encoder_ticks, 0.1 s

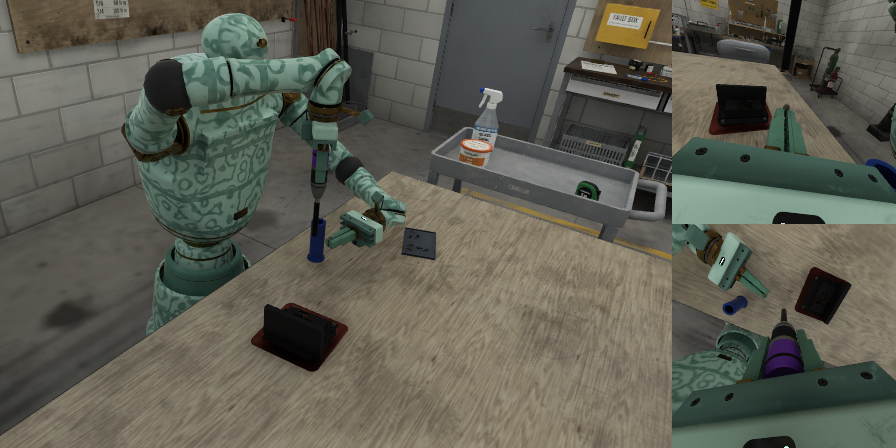R joints 145 28 -110 91 163 -112 55, 504 -137 333, -1 0 -100, 62 -78 0, 35. L joints 60 15 -51 74 147 -78 118, 515 -70 127, -27 -96 -8, -96 27 -5, 3. Torso joints 217. Base. Camera 1030 -970 784, -43 75 -50, 84 53 9
3699,2366,797,3083,3897,772,2674,35,2726,2224,1467,2892,3718,1165,3391,3,217,0,0,2048

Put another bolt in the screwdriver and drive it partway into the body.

3692,2369,798,3092,3885,782,2674,25,2692,2158,1481,2871,3730,1205,3363,0,217,0,0,2048
